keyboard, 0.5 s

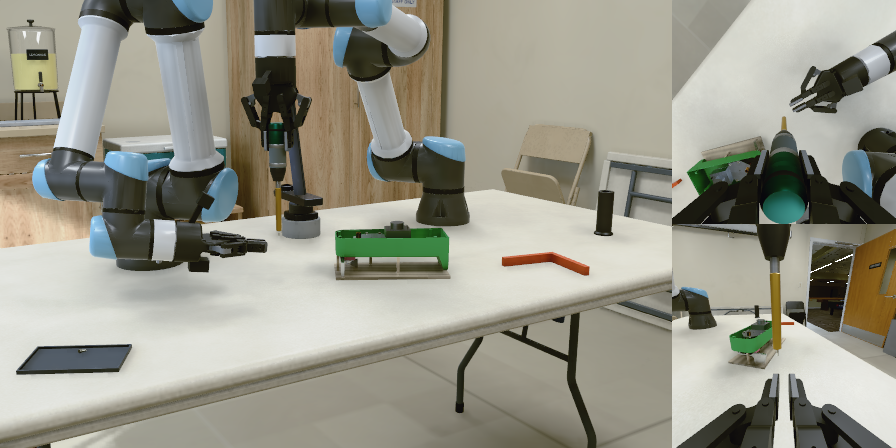R -160 351 1408, 95 13 28, 28 -1 -96, 10. L -112 148 1433, 0 100 0, -97 0 24, 33. Camera 452, 0 21 98, 100 0 0

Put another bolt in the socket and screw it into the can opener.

R> a73 f14 s84 k12 q13 j14 L> d75 f5 w79 x9
